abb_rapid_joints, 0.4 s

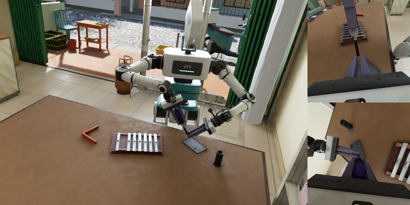R joints 85 39 -87 103 -79 65 55, 453 -32 937, 0 50 -87, 11 -86 -49, 30. L joints 46 43 -62 97 -79 55 -58, 450 36 839, 0 -78 -63, -100 0 0, 12. Torso joints 351. Base. Camera 1704 -251 1703, -89 3 -46, -2 100 9
T_ROB_R: MoveAbsJ [85.3,38.9,-86.6,103.0,-79.4,64.6,54.7], vmax, fine, tool0;
T_ROB_R: g_MoveTo 30.4;
T_ROB_L: MoveAbsJ [46.2,43.2,-62.0,96.7,-79.5,55.0,-57.8], vmax, fine, tool0;
T_ROB_L: g_MoveTo 12.2;
Set_torso [350.7];
Set_base [0.0,0.0,0.0];

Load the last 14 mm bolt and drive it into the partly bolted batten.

T_ROB_R: MoveAbsJ [86.0,39.9,-85.9,103.5,-78.5,65.5,54.5], vmax, fine, tool0;
T_ROB_R: g_MoveTo 20.8;
T_ROB_L: MoveAbsJ [46.3,43.7,-61.6,97.0,-79.0,55.3,-57.9], vmax, fine, tool0;
